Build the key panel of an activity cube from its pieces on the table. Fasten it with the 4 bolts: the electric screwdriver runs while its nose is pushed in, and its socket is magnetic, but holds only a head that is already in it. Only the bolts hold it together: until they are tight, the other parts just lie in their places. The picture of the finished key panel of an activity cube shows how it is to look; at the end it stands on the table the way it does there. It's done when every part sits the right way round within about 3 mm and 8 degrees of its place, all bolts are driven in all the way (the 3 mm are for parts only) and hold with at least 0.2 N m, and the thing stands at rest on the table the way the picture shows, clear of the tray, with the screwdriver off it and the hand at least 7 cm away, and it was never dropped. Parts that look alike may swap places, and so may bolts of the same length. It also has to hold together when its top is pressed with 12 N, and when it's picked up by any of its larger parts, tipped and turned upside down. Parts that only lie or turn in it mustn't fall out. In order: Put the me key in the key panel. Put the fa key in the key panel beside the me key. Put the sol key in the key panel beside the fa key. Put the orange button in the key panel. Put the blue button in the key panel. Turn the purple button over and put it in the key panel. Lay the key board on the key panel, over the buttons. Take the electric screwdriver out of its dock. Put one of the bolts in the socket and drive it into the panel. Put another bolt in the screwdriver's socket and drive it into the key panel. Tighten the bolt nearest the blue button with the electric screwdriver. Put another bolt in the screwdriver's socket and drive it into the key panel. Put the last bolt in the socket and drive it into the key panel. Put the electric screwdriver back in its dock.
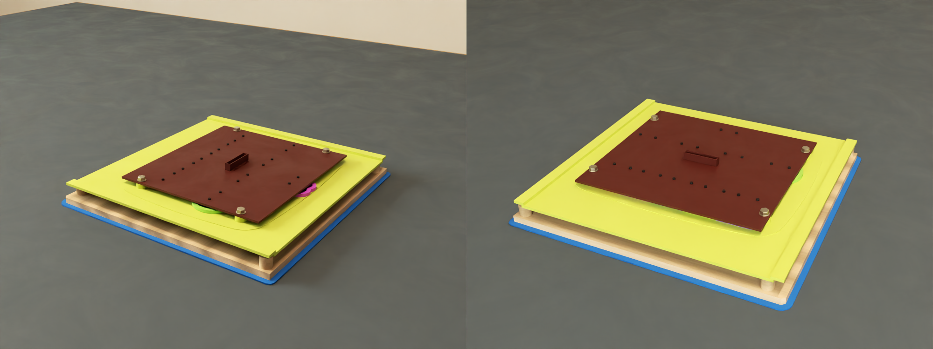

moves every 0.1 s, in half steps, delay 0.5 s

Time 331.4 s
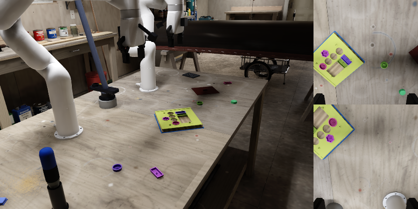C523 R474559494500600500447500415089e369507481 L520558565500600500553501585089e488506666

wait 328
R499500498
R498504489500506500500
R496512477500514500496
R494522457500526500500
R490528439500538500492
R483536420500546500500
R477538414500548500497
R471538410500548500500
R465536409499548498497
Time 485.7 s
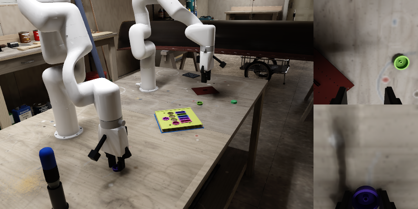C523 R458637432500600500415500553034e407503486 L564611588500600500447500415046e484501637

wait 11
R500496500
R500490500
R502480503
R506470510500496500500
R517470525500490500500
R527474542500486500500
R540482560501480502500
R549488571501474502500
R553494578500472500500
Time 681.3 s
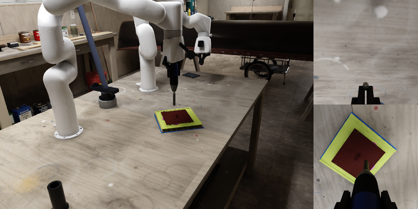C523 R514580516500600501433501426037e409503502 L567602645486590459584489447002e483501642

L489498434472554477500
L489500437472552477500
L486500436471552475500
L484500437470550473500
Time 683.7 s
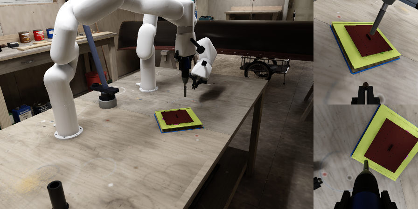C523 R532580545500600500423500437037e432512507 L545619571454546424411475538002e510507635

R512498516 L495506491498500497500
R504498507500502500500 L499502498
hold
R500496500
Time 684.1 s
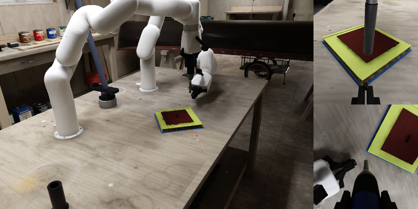C523 R539580556500600500419500442037e442521513 L543627563452540422415499552002e520513632

hold
hold
hold
hold
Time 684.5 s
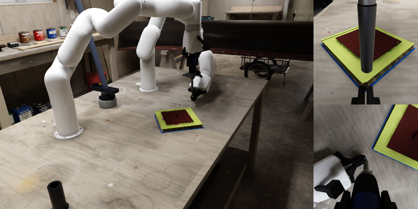C523 R540580558500600500418500443037e443523514 L543628561452540422415500552002e520513632

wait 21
R501504502
R503510501
R503520501
R503522501
R501520502
R500516500 L500498500
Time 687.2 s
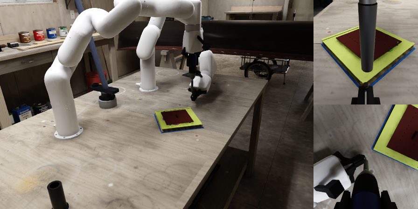C523 R540580558500600500418500443037e443523514 L543628562452540422415500552002e520513632

R500510500
hold
R500502500
hold
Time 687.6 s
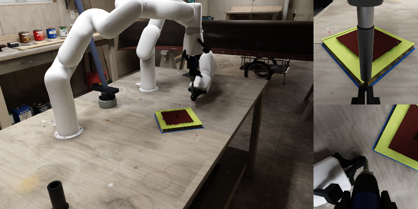C523 R541585559500600500418500443037e444523514 L543628562452540422415500552002e520513632

hold
hold
hold
hold
hold
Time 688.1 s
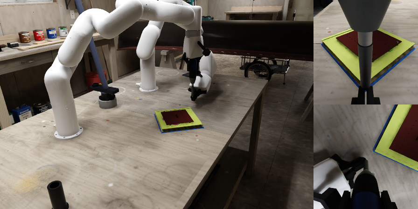C523 R541587559500600500418500443037e444523514 L543628562452540422415500552002e520513632

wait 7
R500500500500508500500
R500500500500516500500
R501500502500520500500
R501496502500520500500
R500496500500514500500
hold
hold
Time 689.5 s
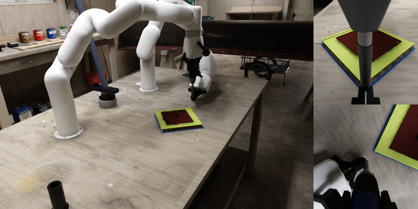C523 R541587558500600500415500448037e444523514 L543628561452540422415500552002e520513632

hold
R500498500
hold
hold
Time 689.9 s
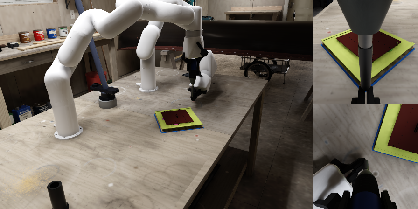C523 R541587559500600500410500457037e444523514 L543628561452540422415500552002e520513632

hold
hold
hold
L500500500500500500514
L500502500500500500506
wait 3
R501494502
R502490499
R500486496
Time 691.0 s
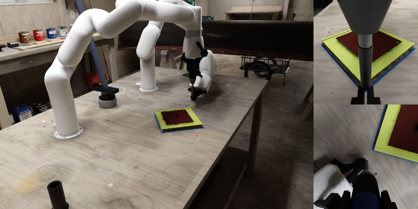C523 R541587558500600500410500457037e444523514 L543628561452540422415500552014e520513632

R498482485
R496482470
R492488451
R488498435 L500498500498500501500
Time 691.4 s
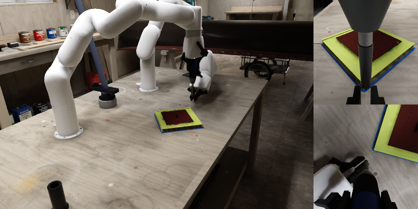C523 R541586559500600500410500457037e444523514 L543628561452540422415500552012e520513632

R485504423 L501496502497500502500
R485506419 L505494504493500504500
R484508414 L507490508490500506500
R484508414 L507488512487500510500
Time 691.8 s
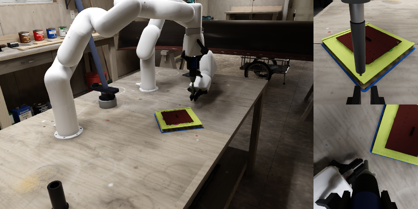C523 R540584553500600500410500457037e442520512 L543628561452540422415500552012e520513632

R483508415 L507486512484500512500
R484510414 L510486513483500510500
R487510415 L507486512484500509500
R488512433 L505490509488500507500
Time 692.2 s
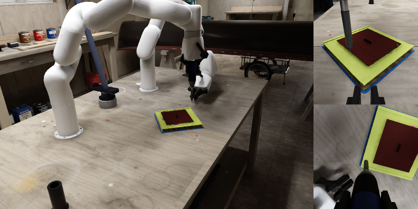C523 R537585535500600500410500457037e435514505 L544627562451535420415500552012e522514633

R489516446 L504494507491500505500
R492520463
R496522481 L501498502498500501500
R497520495
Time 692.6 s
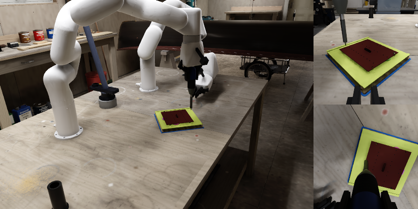C523 R534588517500600500410500457037e429510500 L545624565449522417415500552012e527517636

R499514498
hold
hold
R498498501
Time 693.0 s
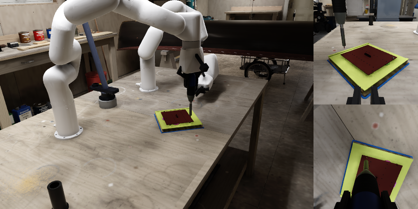C523 R532592509500600500410500457037e428510498 L546623566449518416415500552012e529519637

hold
R500498500
hold
hold
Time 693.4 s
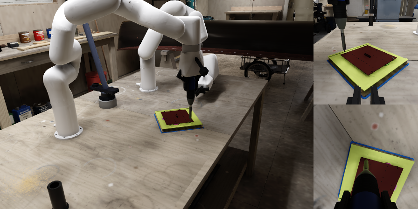C523 R532594509500600500410500457037e428510498 L546623566449518416415500552012e529519637

hold
hold
hold
hold
hold
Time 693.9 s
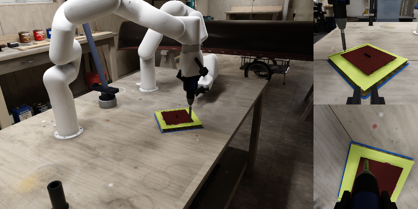C523 R532595509500600500410500457037e428510498 L546623566449518416415500552012e529519637

hold
hold
hold
hold
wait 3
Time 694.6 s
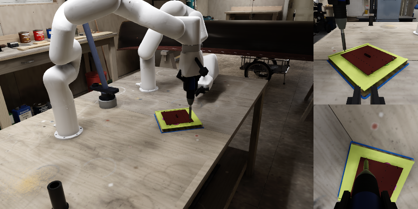C523 R532595509500600500410500457037e428510498 L546623566449518416415500552012e529519637

hold
hold
hold
hold
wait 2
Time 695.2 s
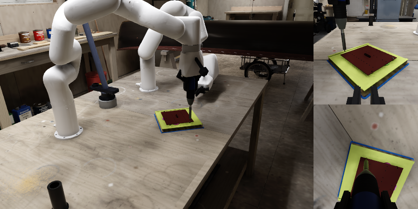C523 R532595509500600500410500457037e428510498 L546623566449518416415500552012e529519637

hold
hold
hold
hold
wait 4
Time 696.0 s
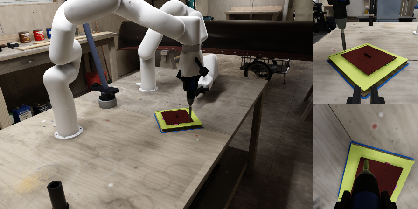C523 R532595509500600500410500457037e428510498 L546623566449518416415500552012e529519637

hold
hold
hold
hold
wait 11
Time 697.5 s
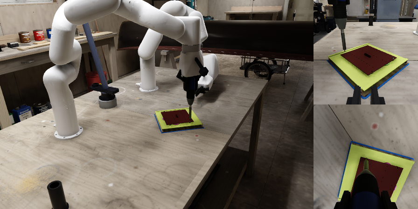C523 R532595509500600500410500457037e428510498 L546623566449518416415500552012e529519637

hold
hold
hold
hold
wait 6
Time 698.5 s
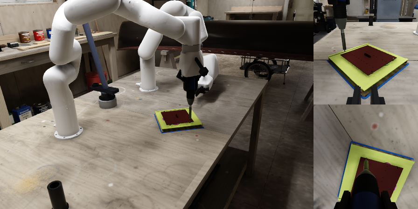C523 R532595509500600500410500457037e428510498 L546623566449518416415500552012e529519637

hold
hold
hold
hold
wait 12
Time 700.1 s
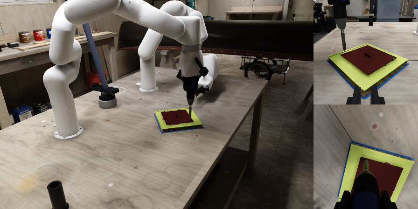C523 R532595509500600500410500457037e428510498 L546623566449518416415500552012e529519637

R500500500
hold
R500504500
R500504500
R500506500
R500502500
R500502500
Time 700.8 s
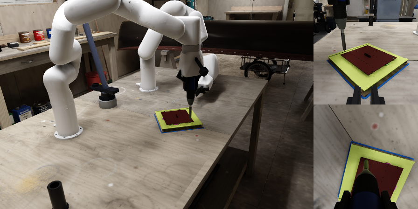C523 R532595509500600500410500457037e428510498 L546623566449518416415500552012e529519637

hold
hold
R500498500
hold
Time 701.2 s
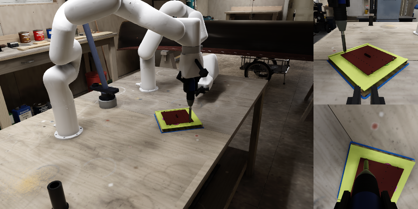C523 R532596509500600500410500457037e429510498 L546623566449518416415500552012e529519637

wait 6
R500498500
R499500498
R497502499
R499502498
R500500500
R500500500
hold
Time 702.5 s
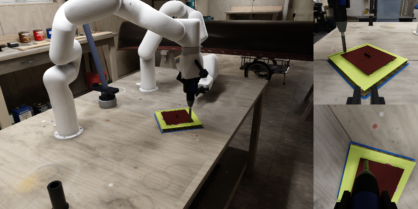C523 R532597509500600500410500457037e429510498 L546623566449518416415500552012e529519637

hold
hold
hold
hold
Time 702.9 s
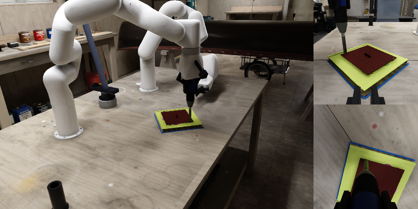C523 R532598508500600500410500457037e429510498 L546623566449518416415500552012e529519637

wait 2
R500500500 L499500494
R500502500 L494500482502500499500
R500504500 L487502461505502497500
R499508498 L480504442509500495500
R499510498 L475506426512500493500
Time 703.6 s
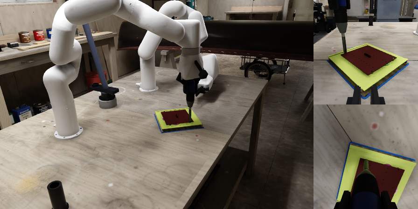C523 R532598508500600500410500457037e429510498 L546623566449518416415500552012e529519637

R499512498 L473508418514500492500
R499512498 L472508417514500492500
L471508415513498490500
L474506416513498490500
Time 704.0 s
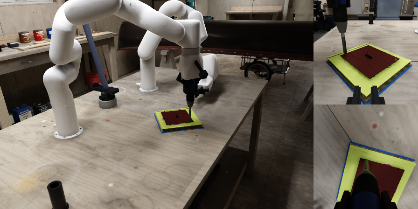C523 R532598509500600500410500457037e429510498 L543623558449521417415500553012e527518633

L474504416514500492500
L478506423512498493500
L478510427509498492500
L482516446508498493500
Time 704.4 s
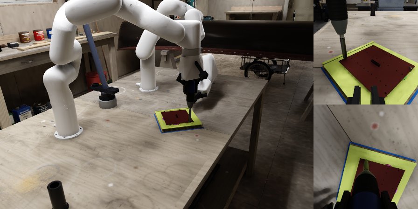C523 R532598508500600500410500457037e429510498 L538625541450532420415500553012e523516626

L491518468507498496500
L498522485
L497520495
L500514500
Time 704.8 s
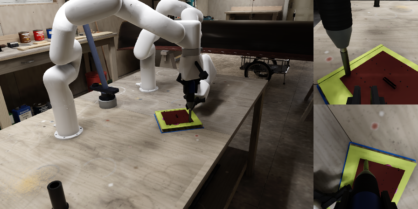C523 R532598508500600500410500457037e429510498 L532627524452541423415500553012e521517619

hold
L503502501
L500502500
hold
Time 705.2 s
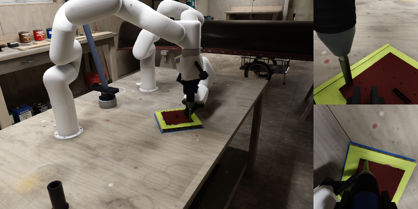C523 R532598508500600500410500457037e429510498 L531631520453544424415499552012e522519615

hold
hold
hold
hold
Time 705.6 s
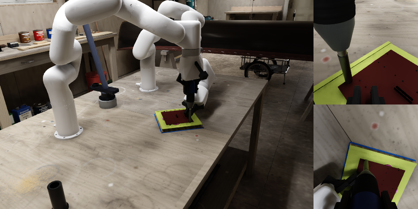C523 R532599508500600500410500457037e429510498 L531632520453544423415500552012e523520615

R500510500
hold
R498512501
hold
